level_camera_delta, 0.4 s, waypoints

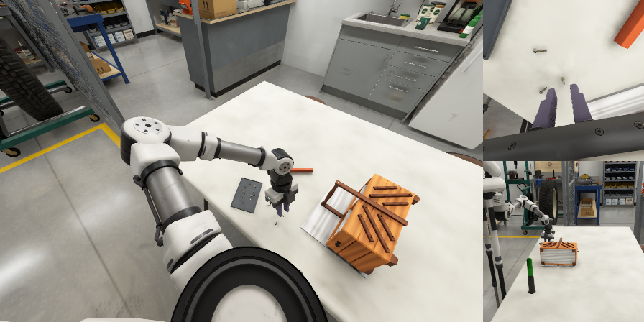R 154 633 305, 17 95 -26, 83 0 55, 22. Base. Head 5 49. Camera 670, 0 76 65, 100 0 0

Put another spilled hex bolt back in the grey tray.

R500507500500501500496 B500500500
